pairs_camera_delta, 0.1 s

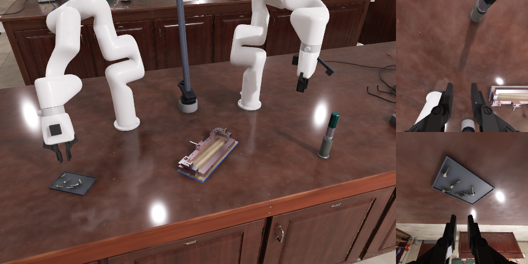R -493 83 1115, 15 97 18, 94 -20 27, 19. L 434 -197 1259, 1 82 58, -55 49 -68, 30. Camera 839, 0 -82 -58

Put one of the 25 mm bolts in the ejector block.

R: position x=-4 y=+1 z=-3 rotation rx=-2.9 ry=-10.9 rz=-9.6 | L: position x=+0 y=+0 z=+0
